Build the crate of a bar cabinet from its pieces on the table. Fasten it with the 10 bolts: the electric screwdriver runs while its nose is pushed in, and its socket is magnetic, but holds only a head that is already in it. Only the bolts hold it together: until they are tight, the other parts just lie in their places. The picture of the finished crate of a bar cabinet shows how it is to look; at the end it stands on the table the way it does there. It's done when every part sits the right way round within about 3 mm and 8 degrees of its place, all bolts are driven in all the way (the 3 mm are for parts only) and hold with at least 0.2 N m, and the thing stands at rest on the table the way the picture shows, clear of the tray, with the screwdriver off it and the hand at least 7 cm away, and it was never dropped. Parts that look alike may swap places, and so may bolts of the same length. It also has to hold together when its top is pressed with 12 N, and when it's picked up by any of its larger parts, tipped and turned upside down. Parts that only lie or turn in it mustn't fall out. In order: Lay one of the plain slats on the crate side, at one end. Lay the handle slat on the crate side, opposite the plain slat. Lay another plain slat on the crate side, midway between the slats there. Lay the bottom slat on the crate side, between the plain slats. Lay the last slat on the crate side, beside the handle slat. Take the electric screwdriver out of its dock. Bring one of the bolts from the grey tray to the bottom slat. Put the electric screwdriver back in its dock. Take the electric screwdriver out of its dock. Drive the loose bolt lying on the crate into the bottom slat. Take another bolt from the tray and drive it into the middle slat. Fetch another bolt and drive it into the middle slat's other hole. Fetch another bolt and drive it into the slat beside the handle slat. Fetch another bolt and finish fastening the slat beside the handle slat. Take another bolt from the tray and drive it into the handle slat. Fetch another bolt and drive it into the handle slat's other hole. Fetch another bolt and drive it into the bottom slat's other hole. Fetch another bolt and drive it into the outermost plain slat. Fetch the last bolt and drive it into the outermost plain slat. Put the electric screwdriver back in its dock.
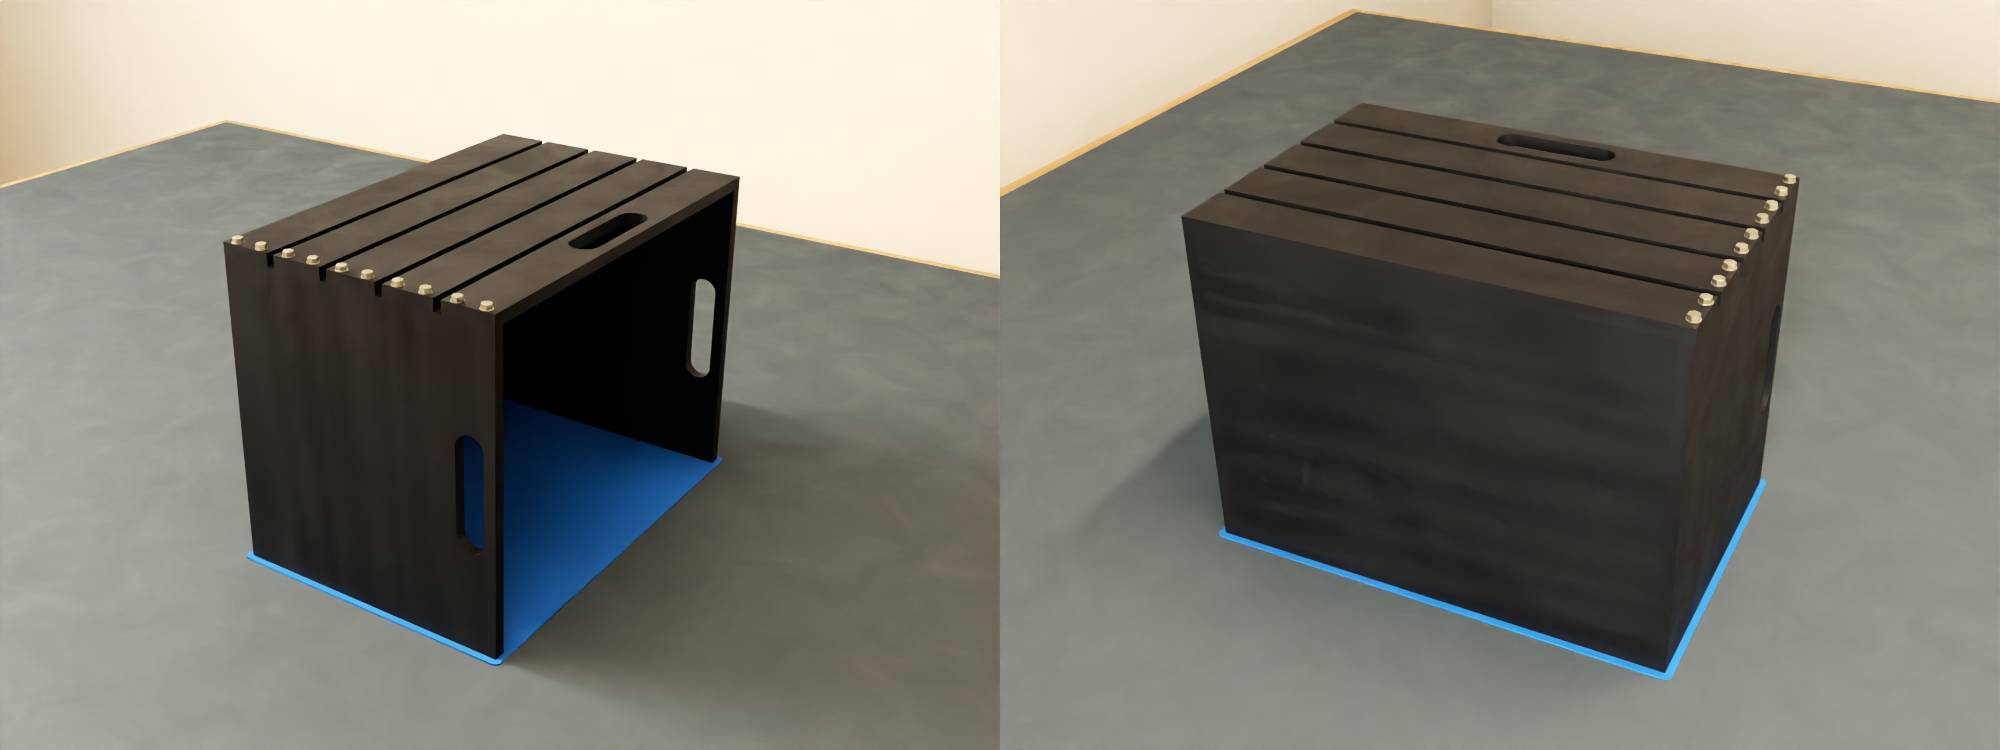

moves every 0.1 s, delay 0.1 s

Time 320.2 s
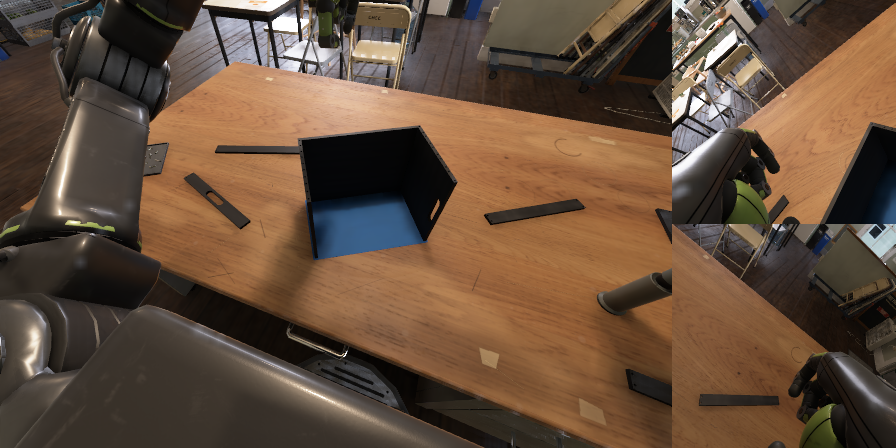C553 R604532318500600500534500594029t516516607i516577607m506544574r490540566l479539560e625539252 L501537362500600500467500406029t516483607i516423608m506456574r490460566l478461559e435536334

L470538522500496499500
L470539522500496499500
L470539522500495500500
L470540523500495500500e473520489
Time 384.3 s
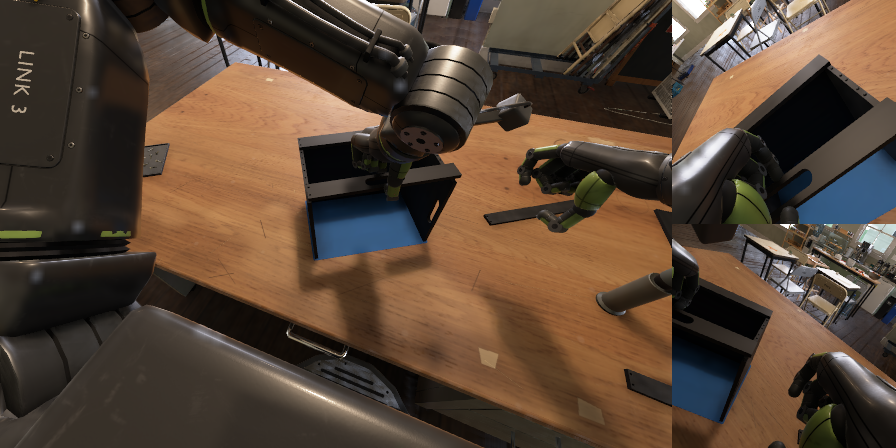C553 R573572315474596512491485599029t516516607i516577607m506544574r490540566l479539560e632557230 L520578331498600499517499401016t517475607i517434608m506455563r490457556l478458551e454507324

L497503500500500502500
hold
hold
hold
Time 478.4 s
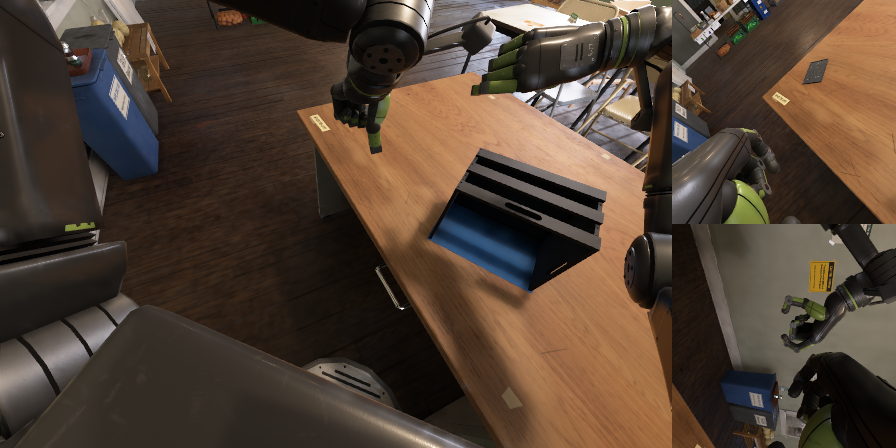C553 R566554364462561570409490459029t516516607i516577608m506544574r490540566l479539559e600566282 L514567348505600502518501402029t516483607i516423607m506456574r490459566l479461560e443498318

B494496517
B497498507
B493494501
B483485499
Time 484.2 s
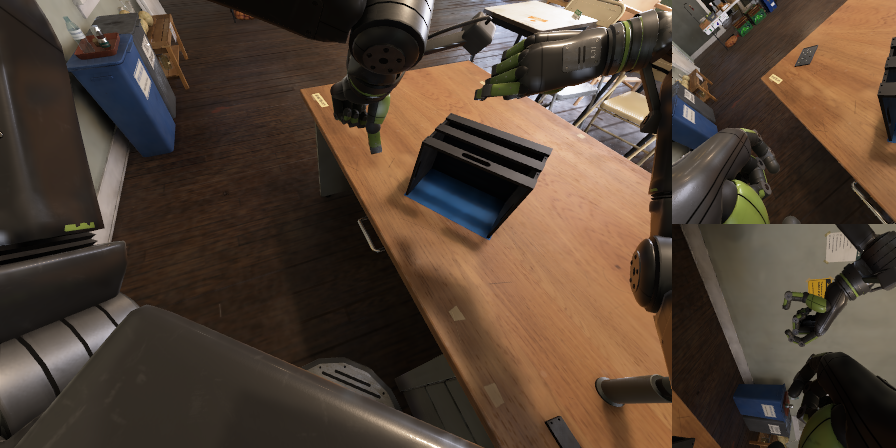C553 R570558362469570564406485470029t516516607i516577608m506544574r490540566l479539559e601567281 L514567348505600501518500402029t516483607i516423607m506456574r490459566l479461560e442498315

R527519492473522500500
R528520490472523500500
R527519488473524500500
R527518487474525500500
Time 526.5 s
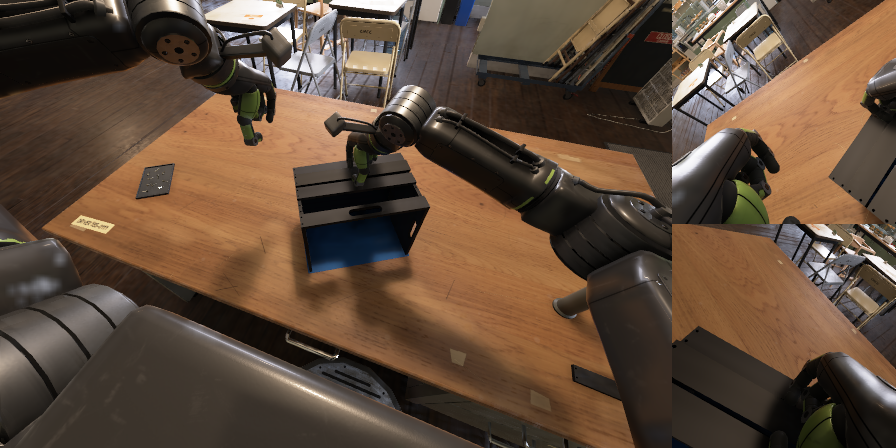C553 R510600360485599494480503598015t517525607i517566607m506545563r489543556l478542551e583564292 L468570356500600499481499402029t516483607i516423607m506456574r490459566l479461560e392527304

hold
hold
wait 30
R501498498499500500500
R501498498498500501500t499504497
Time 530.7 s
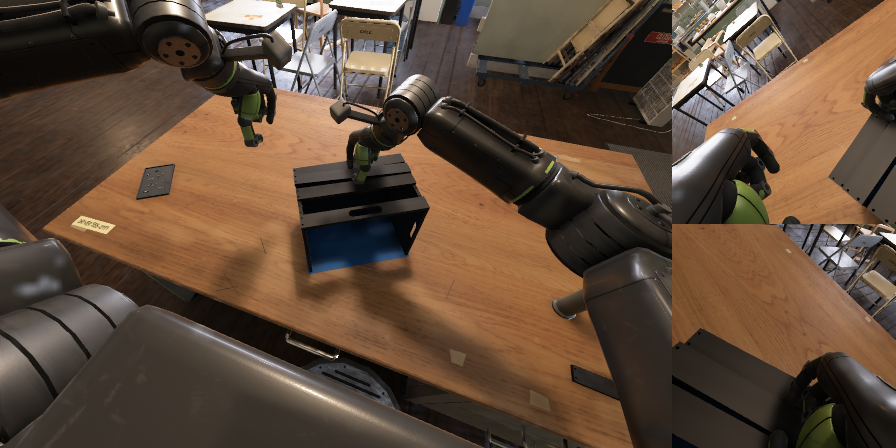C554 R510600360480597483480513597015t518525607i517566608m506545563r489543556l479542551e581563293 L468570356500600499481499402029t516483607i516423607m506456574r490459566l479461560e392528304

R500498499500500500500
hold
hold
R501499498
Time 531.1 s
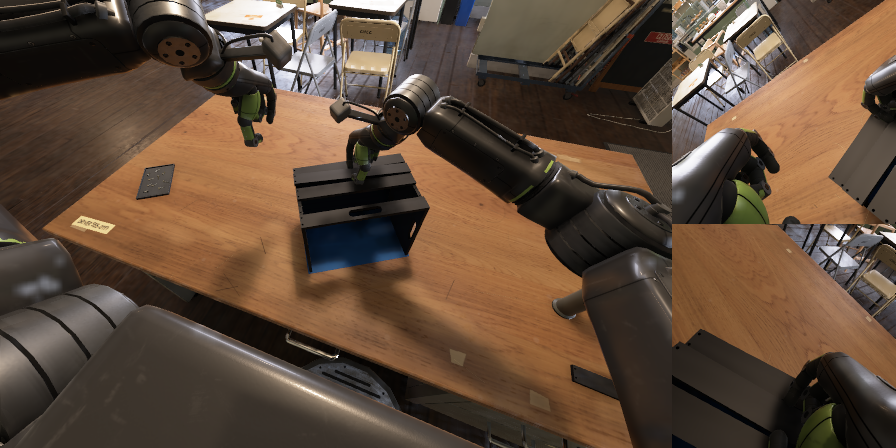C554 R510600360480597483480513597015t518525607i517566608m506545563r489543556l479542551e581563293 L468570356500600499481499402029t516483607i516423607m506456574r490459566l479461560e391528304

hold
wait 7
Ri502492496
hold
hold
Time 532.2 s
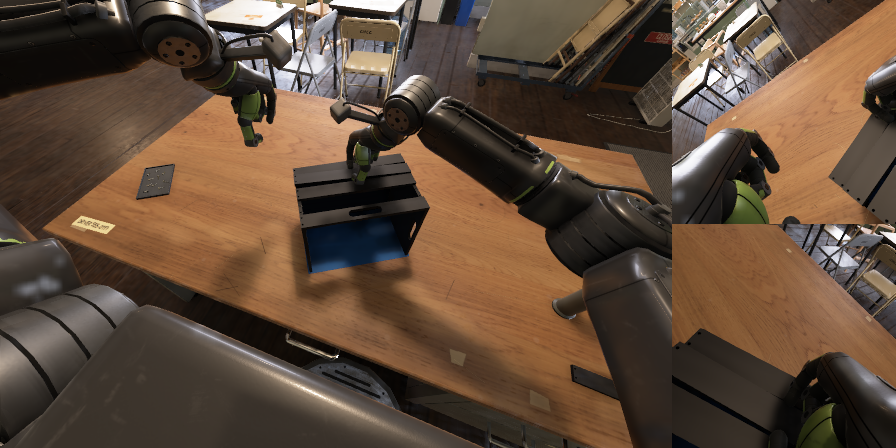C554 R510600360480597483480513597015t518525607i517565608m506545563r489543556l479542551e581563293 L468570356500600499481499402029t516483607i516423607m506456574r490459566l479461560e391528304

hold
hold
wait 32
R501499499501500501500
R501499500501499502500
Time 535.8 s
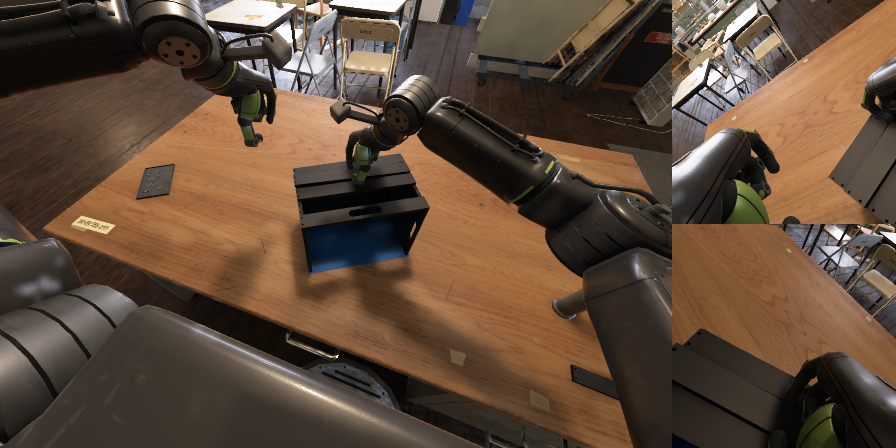C554 R510600360480597483480513597015t518525608i518565608m506545563r489543556l479542551e581563293 L468570356500600499481499402029t516483607i516423607m506456574r490459566l479461560e391528304

R501499501502499504500
R501499501502499504500
R501499500502500503500t500505497
R501499499
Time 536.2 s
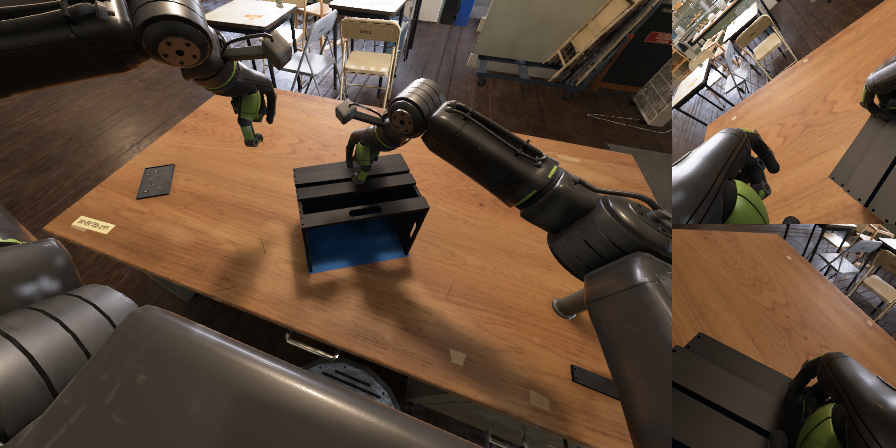C554 R510600360476596485478510597015t518525608i518565608m506545563r489543556l479542551e583565292 L468570356500600499481499402029t516483607i516423607m506456574r490459566l479461560e391528304

hold
hold
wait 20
Rt500505498
hold
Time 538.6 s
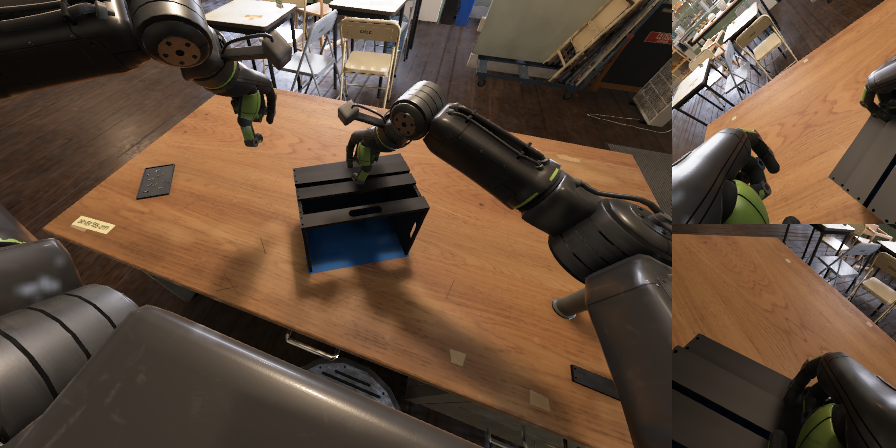C554 R510600361475596486478509597015t518525607i518565608m506545563r489543556l479542551e583566292 L468570356500600499481499402029t516483607i516423607m506456574r490459566l479461560e391528304

hold
hold
Rt500505497
hold
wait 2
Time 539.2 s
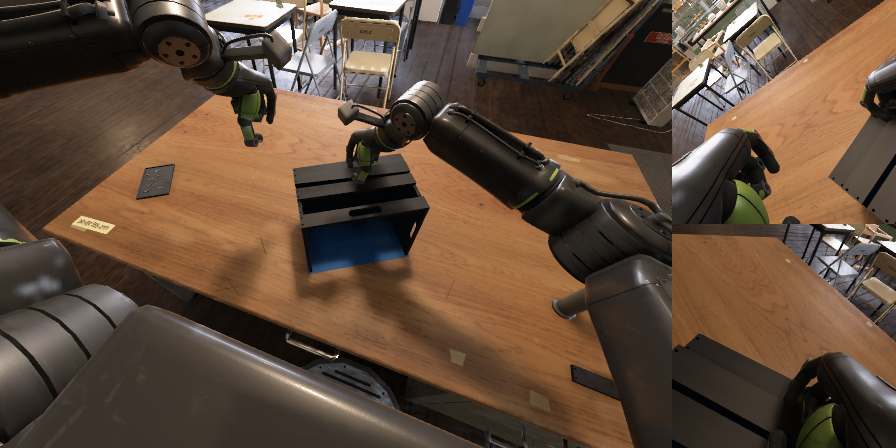C554 R510600361475596486478509597015t518525608i518565608m506545563r489543556l479542551e583566292 L468570356500600499481499402029t516483607i516423607m506456574r490459566l479461560e391528304

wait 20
R500499498500500501500
R501499497499500501500
R502499497499500501500
R502498498499500501500
R501498498
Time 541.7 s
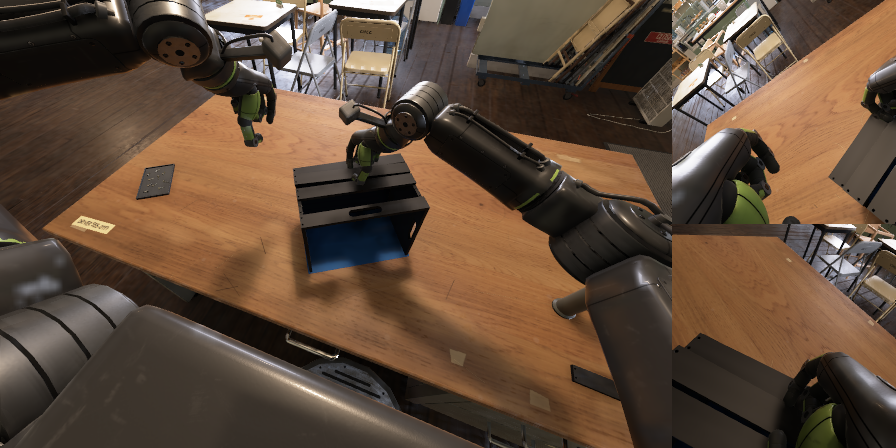C554 R510600360474595485478509597015t518525608i518565608m506545563r489543556l479542551e584566291 L468570356500600499481499402029t516483607i516423607m506456574r490459566l479461560e391528304

R501498498500500501500
hold
R501499499500501501500
R501499499
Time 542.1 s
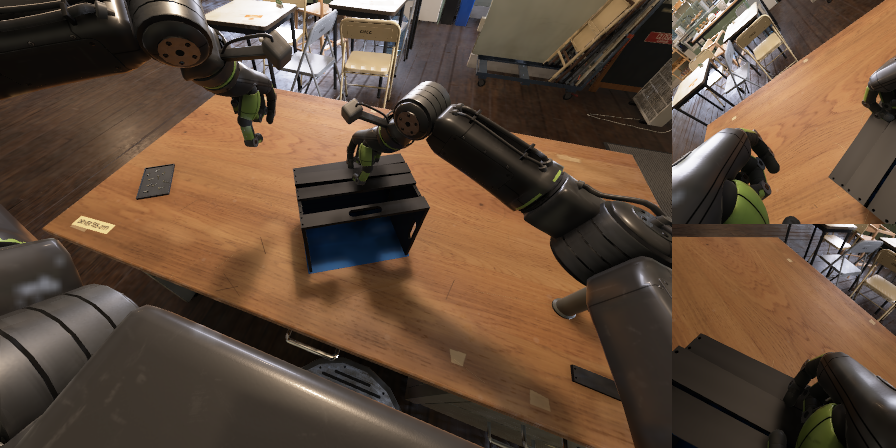C554 R510600360473595484478510597015t518525608i518565608m506545563r489543556l479542551e584566291 L468570356500600499481499402029t516483607i516423607m506456574r490459566l479461560e391528304

R501499499500501501500
R501499499500500501500
R501499499500499501500
hold
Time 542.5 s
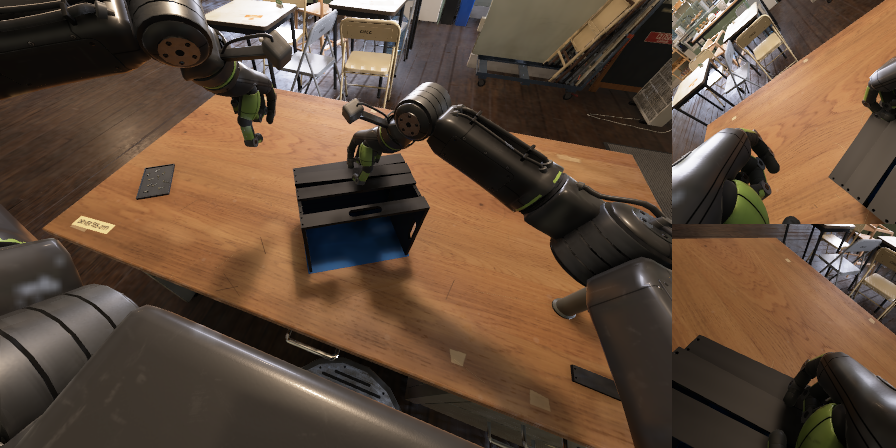C554 R510600360472595484479510597015t518525608i518565608m506545563r489543556l479542551e584567291 L468570356500600499481499402029t516483607i516423607m506456574r490459566l479461560e391528304

hold
hold
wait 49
R500498499499499501500
R500498500498499503500
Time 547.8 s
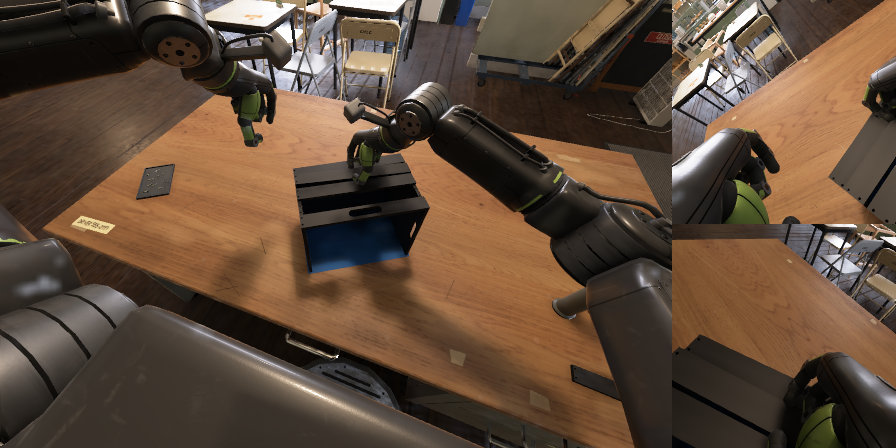C554 R510600360471594484478510597015t518525608i518565608m506545563r489543556l479542551e584567291 L468570356500600499481499402029t516483607i516423607m506456574r490459566l479461560e391528304

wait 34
Rt499505497
hold
hold
hold
hold
hold
hold
hold
hold
hold
hold
hold
hold
hold
hold
hold
hold
hold
hold
R500500499499500501500
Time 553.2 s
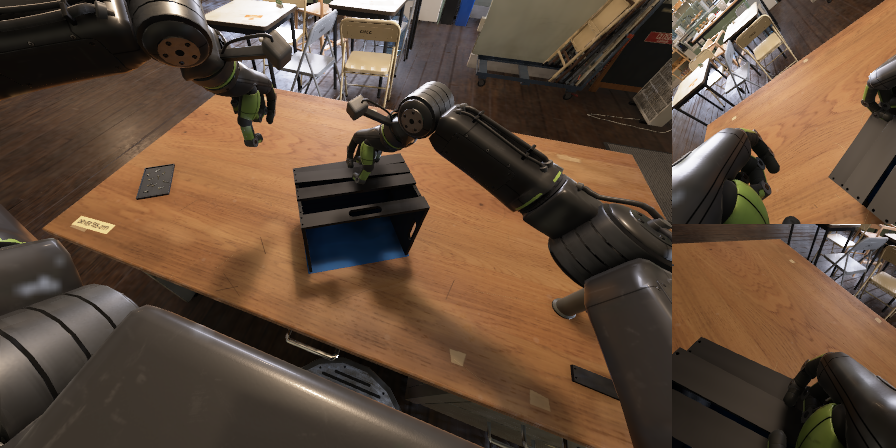C554 R510600360469593482477511597015t518525608i518565608m506545563r489543556l479542551e584567291 L468570356500600499481499402029t516483607i516423607m506456574r490459566l479461560e391528304

hold
R500499498500500501500t499504498i500494497
R501498498500500501500t500502499i500499499m500500501r500500501
R501498499500500501500t500499500i500502500
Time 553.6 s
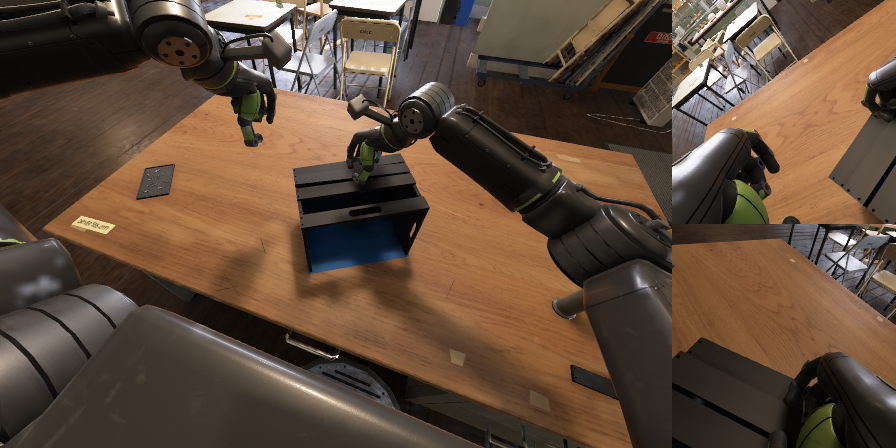C554 R510600360468593482477511597014t518525608i518565607m506545563r489543556l479542551e584568291 L468570356500600499481499402029t516483607i516423607m506456574r490459566l479461560e391528304

R501495499t500496500i500504500
R501491499t500498500i500502500
R501482499t499493500i499510500m500499504r500499503l500498503
R501475499t498493500i499509500m500500506r500499505l500498504
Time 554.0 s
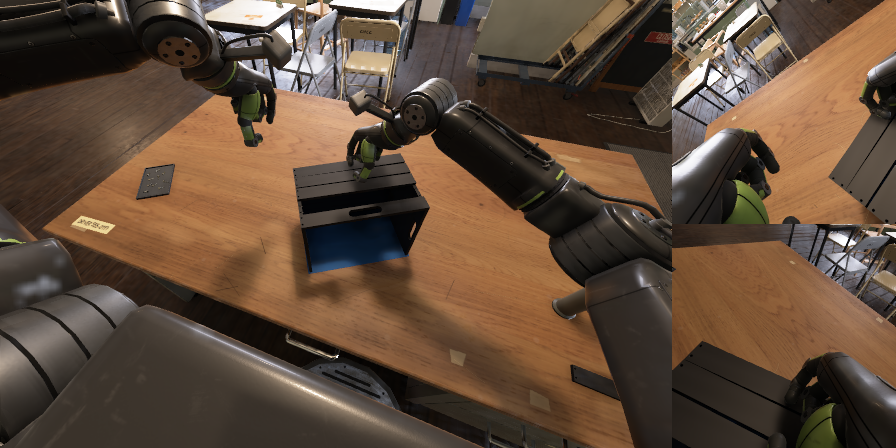C554 R510598360467593481477511597019t518523608i518568607m506545564r489543557l479542551e584567291 L468570356500600499481499402029t516483607i516423607m506456574r490459566l479461560e391528304

R501474499t498494499i499508500m500500506r500499505l500499504
R500479499t499498499i499503500m500500506r501499505l500499505
R500488498m500499505r501499504l500499505
R501495498r500499504
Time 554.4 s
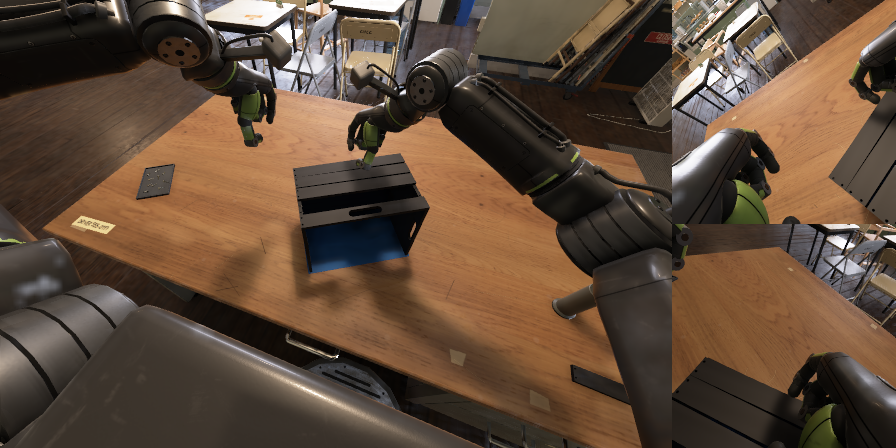C553 R510588361467593482477511597029t516516607i516577607m506544572r490541563l479540557e583562292 L468570356500600499481499402029t516483607i516423607m506456574r490459566l479461560e391528304

hold
R501499499r500500501
hold
hold
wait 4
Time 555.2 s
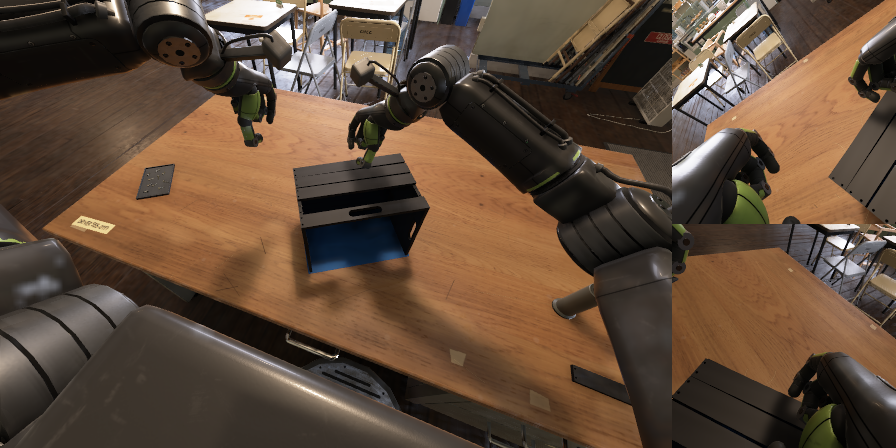C554 R510588360467593481477511597029t516516607i516577607m506543574r490540566l479539559e583562292 L468570356500600499481499402029t516483607i516423607m506456574r490459566l479461560e391528304

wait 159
R505498495500501500500
R512498490e513498494
R523497482500502499500
R533497474501504498500
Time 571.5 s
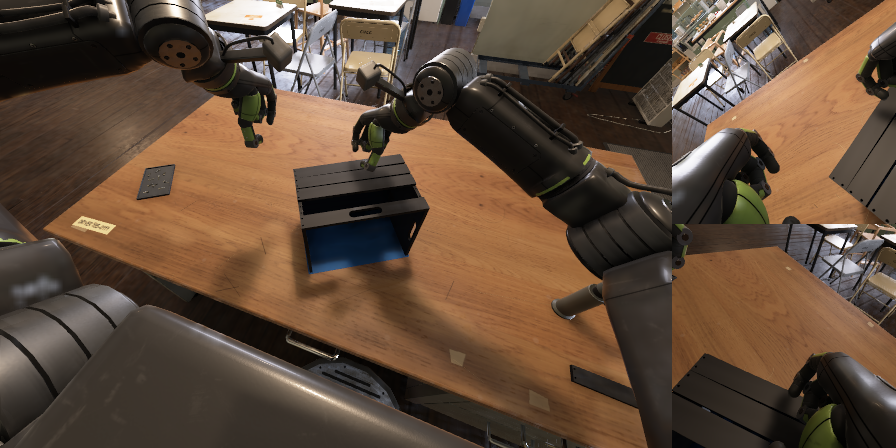C554 R514589358467593482478511597029t516516607i516577607m506544574r490540566l479539559e586563291 L468571356500600499481499402029t516483607i516423607m506456574r490459566l479461560e392528304

R540498468501504497500
R543497466500504497500
R544498466500505497500
R545499467500505497500e537498467
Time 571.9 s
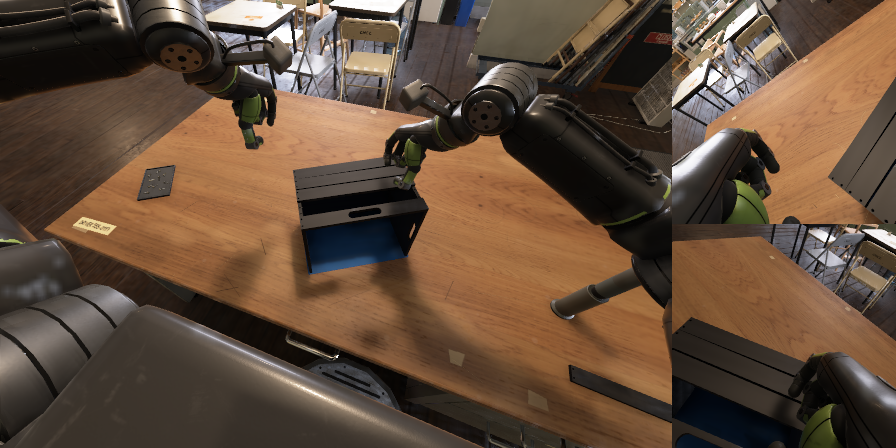C553 R530588345470594485485511598029t516516607i516577607m506544574r490540566l479539559e602564281 L468572356500600499481499402029t516483607i516423607m506456574r490459566l479461560e391528304

R545499467500504497500
R545499466500504497500
R544500466500504497500
R544503465500504497500
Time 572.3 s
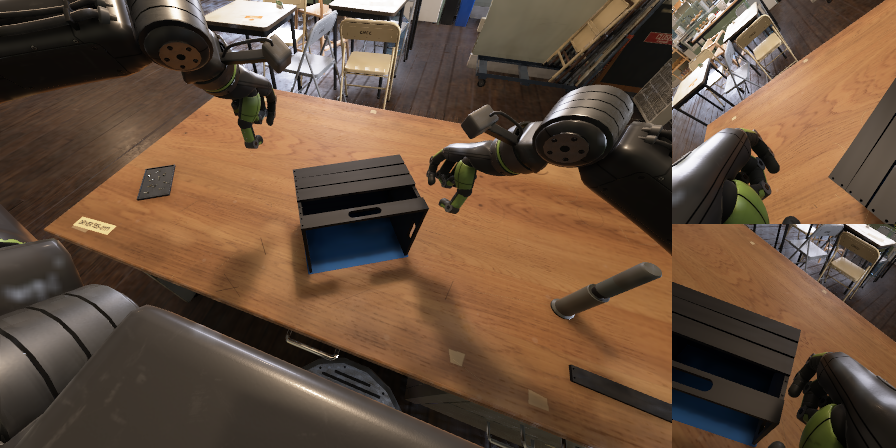C553 R549588331473596488493510599029t516516607i516577607m506544574r490540566l479539559e617563266 L467571356500600499481499402029t516483607i516423607m506456574r490459566l479461560e391528304

R542505465500504497500
R542504466500505497500
R543505466500505497500
R543505467500504497500
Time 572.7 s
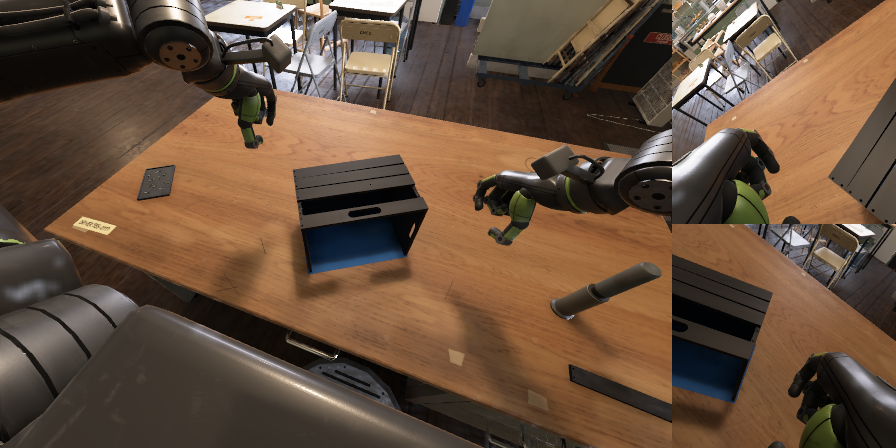C553 R568591317477597491500510600029t516516607i516577607m506544574r490540566l479539559e628563245 L467571356500600499481499402029t516483607i516423607m506456574r490459566l479461560e391528304

R543506468500504497500
R544506468500505497500
R544507467500505497500
R542507468500504497500
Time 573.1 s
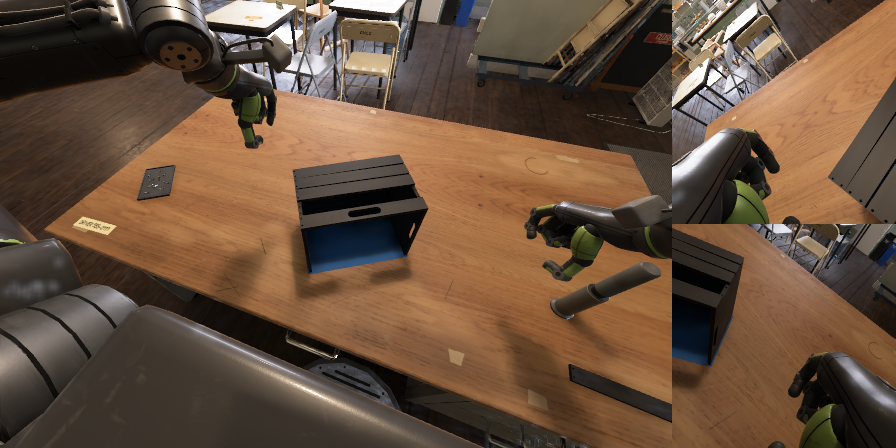C553 R587594304480598493508509599029t516516607i516577607m506544574r490540566l479539559e632560221 L467571356500600499481499402029t516483607i516423607m506456574r490459566l479461560e391528305

R542507468500504497500
R544507467501505496500
R543508467501505496500e485479451
R542509467500505497500
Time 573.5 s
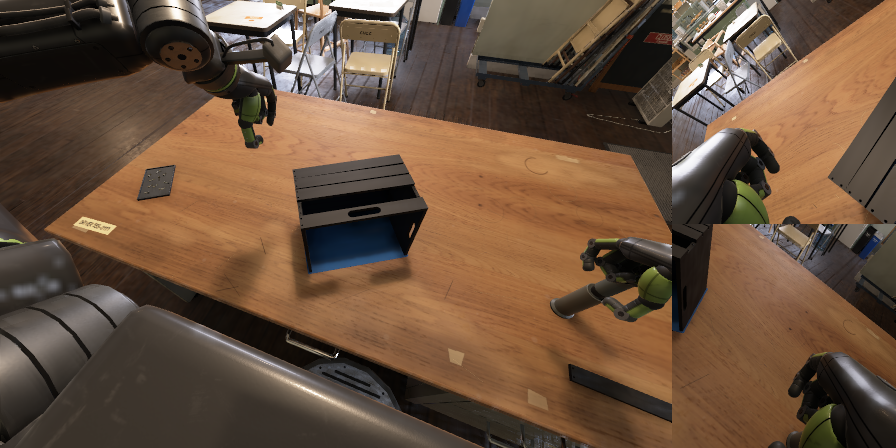C553 R605597290485599495515507599029t516516607i516577607m506544574r490540566l479539559e629551197 L467571356500600499481499402029t516483607i516423607m506456574r490459566l479461560e391528305

R543509467500505497500
R544509466501505497500e481483466
R543511467501504497500
R542512468501504497500
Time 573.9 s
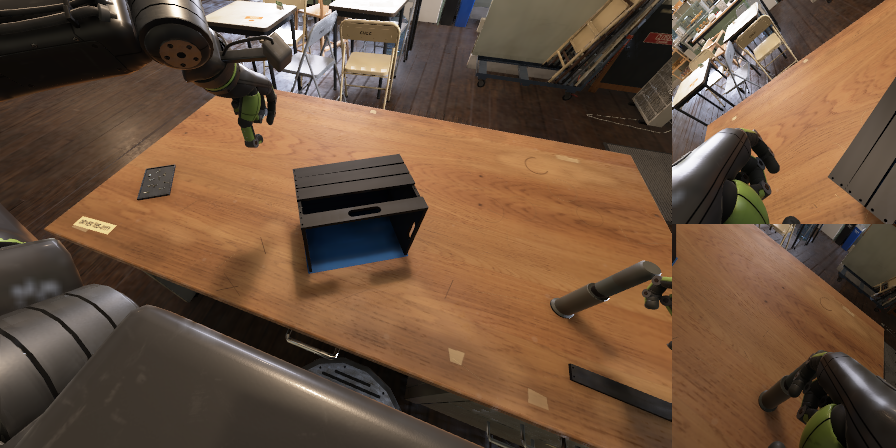C553 R624602276488599497522505597029t516516607i516577607m506544574r490540566l479539559e622544180 L467571356500600500481500402029t516483607i516423607m506456574r490459566l479461560e391529305

R541515467500505497500
R540515467500505497500
R539516468500505497500
R539517469500505497500
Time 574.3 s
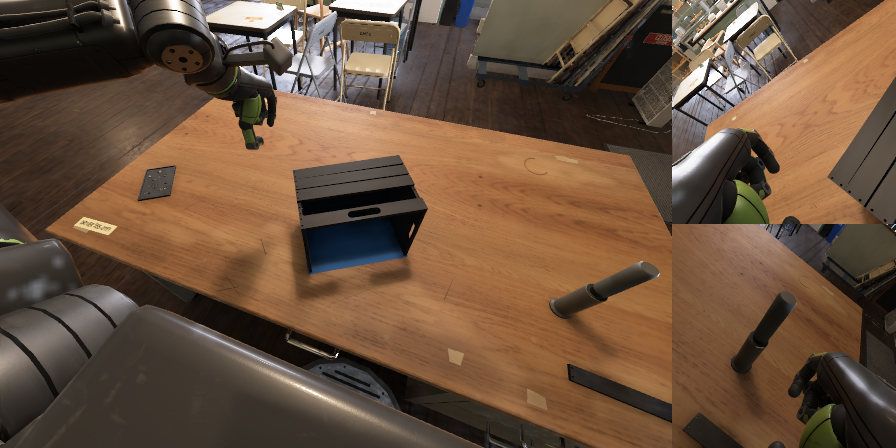C553 R642609262492600498529504596029t516516607i516577607m506544574r490540566l479539559e615540172 L467572356500600500481499402029t516483607i516423607m506456574r490459566l479461560e391528305

R539517469500504497500
R539517469500504496500
R537515470501504496500e497511495
R535515471501504497500
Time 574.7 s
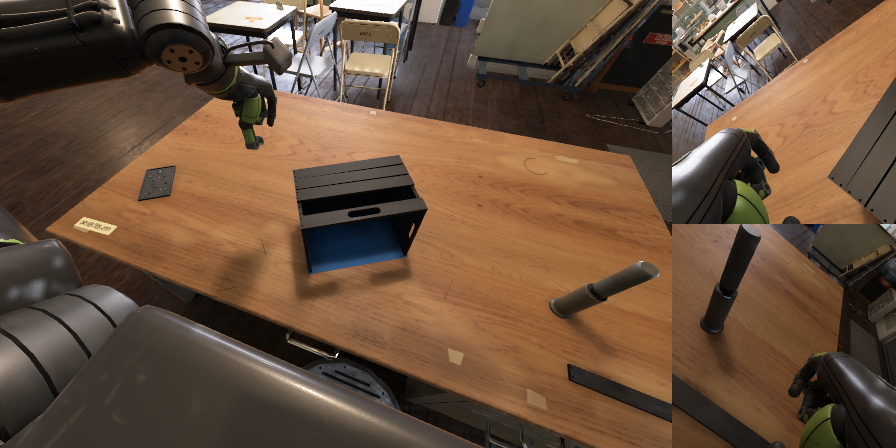C553 R657616250496600499534502594029t516516607i516577607m506544574r490540566l479539559e613540169 L467572356500600500481499402029t516483607i516423607m506456574r490459566l479461560e391528305

R528512477500504498500
R519507485500502498500
R510503492500501498500
R504500498
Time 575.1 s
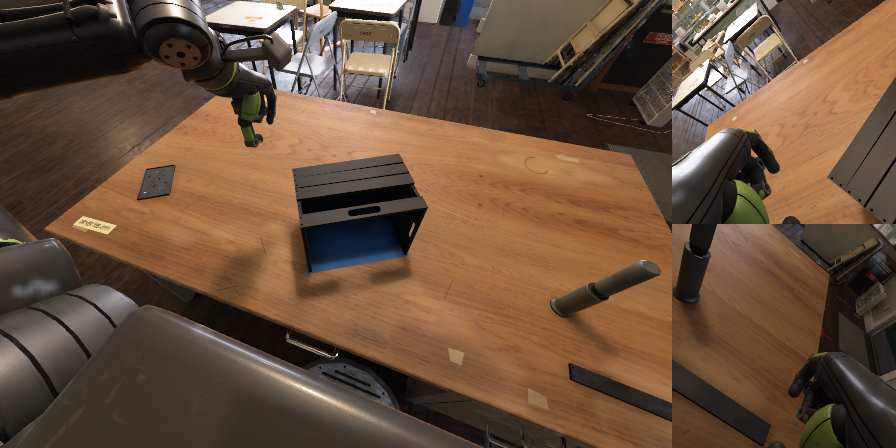C553 R670620240499600501539500592029t516516607i516577607m506544574r490540566l479539559e613544169 L467570356500600500481500402029t516483607i516423607m506456574r490459566l479461560e391528305

hold
hold
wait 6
R499499500
hold
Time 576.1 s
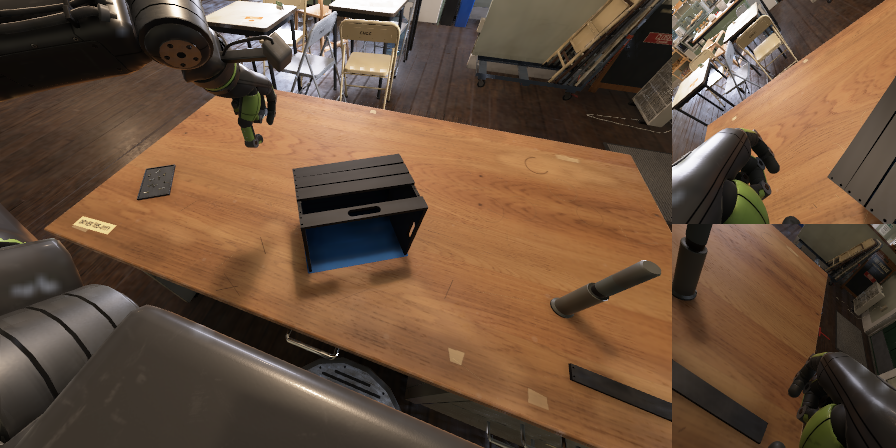C553 R671620240500600501539499592029t516516607i516577607m506544574r490540566l479539559e613544168 L467571356500600500481499402029t516483607i516423607m506456574r490459566l479461560e391528305

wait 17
R498500501
R495504504
R492509507
R487514510
R482518513
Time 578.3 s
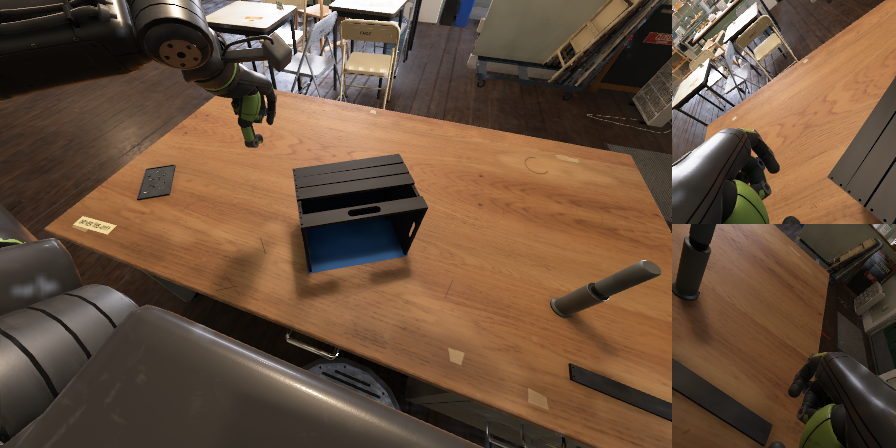C553 R669623241500600500539500592029t516516607i516577607m506544574r490540566l479539559e614544169 L467571356500600500481500402029t516483607i516423607m506456574r490459566l479461560e391528305

R481521514499500500500
R481522514
R481522514
R481522514
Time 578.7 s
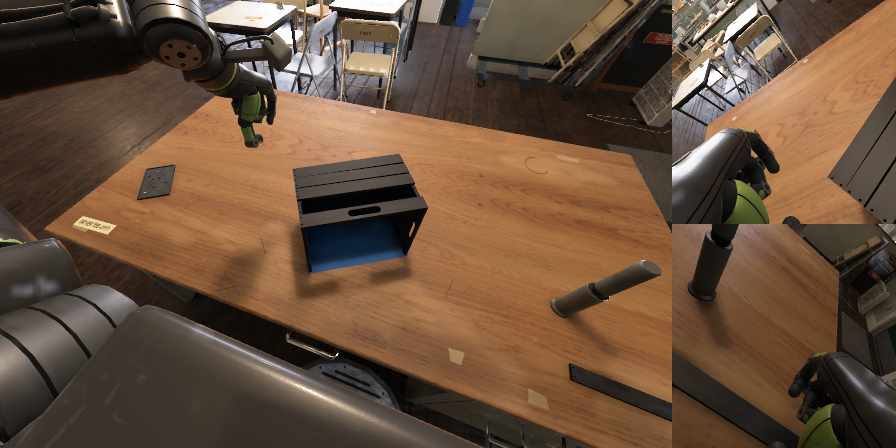C553 R662632246500600499539501592029t516516607i516577607m506544574r490540566l479539559e616543173 L467571356500600500481500402029t516483607i516423607m506456574r490459566l479461560e391528305

R482522514
R482521514
R483522512
R487521510499501500500
